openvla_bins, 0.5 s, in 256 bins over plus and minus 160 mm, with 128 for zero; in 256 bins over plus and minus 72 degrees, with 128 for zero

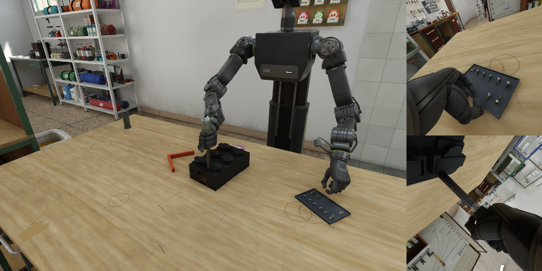R -25 39 848, -76 39 -51, 65 43 -63, 0, tips 31 55 85, 16 28 62, 5 26 63, -7 22 60, -18 23 59. L 429 194 845, -30 86 42, 5 -42 90, 4, tips 15 -28 90, 15 -52 91, 5 -37 62, -8 -34 56, -18 -33 50. Base. Camera 577, -5 -91 -42

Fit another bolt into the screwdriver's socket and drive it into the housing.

128 130 129 128 128 128 0 128 128 128 128 128 128 128 128 128 128 128 128 128 128 128 128 128 128 128 128 128 13 128 128 128 128 128 128 128 128 128 128 128 128 128 128 128 128 128 128
